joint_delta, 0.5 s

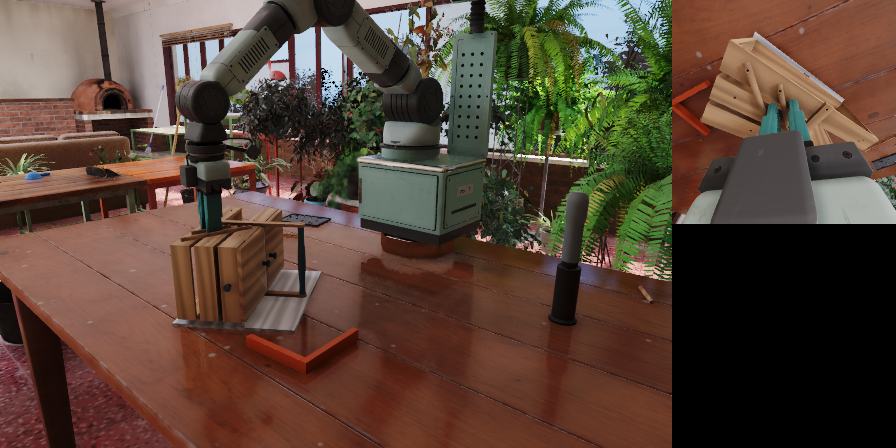R joints 1 52 -5 81 3 49 3, 569 -84 925, -1 -4 -100, -17 -99 4, 16. Camera 1039 683 1165, -70 -66 -27, -68 73 -1

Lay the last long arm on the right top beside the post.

R501475499500498524499500
